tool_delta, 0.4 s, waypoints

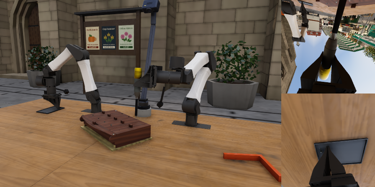R -545 353 1304, 1 100 0, -29 0 -96, 2. L -18 137 915, -99 -5 12, -12 -5 -99, 29. Camera 368, 0 19 98, 100 -1 0

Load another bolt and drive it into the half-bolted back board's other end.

R497505490499495520498 L500500500500500500495
